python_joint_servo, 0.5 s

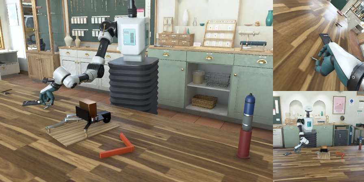R joints 37 2 62 -36 -94 98, 550 -356 14, 10 -2 -99, -17 -98 0, 5, tips 17 32 106, 18 61 108, 6 44 74, -10 40 66, -22 39 59. Torso joints 308. Base. Camera 1661 543 474, -92 -29 -27, -30 95 0
arm.servo_j([0.640, 0.028, 1.075, -0.635, -1.648, 1.711])
arm.gripper.move(0.005)
arm.move_thumb(0.017, 0.032, 0.106)
arm.move_index(0.018, 0.061, 0.108)
arm.move_middle(0.006, 0.044, 0.074)
arm.move_ring(-0.010, 0.040, 0.066)
arm.move_little(-0.022, 0.039, 0.059)
torso.move(0.308)
base.move(0.000, 0.000, 0.000)

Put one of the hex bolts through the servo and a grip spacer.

arm.servo_j([0.636, 0.026, 1.059, -0.635, -1.631, 1.725])
arm.move_middle(0.006, 0.043, 0.075)
arm.move_little(-0.021, 0.039, 0.059)
